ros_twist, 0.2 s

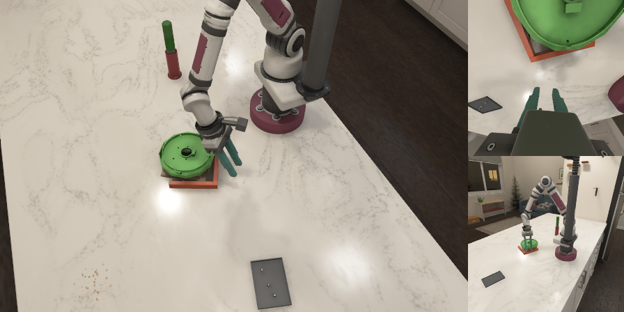R 222 187 74, -28 25 -93, -70 -71 3, 26. Camera 464 763 943, -23 -56 -80, -92 39 -1

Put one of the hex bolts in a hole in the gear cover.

twist: {linear: {x: -0.090, y: 0.174, z: 0.001}, angular: {x: 0.40, y: 0.42, z: -0.31}}
gripper: {position: 0.026}
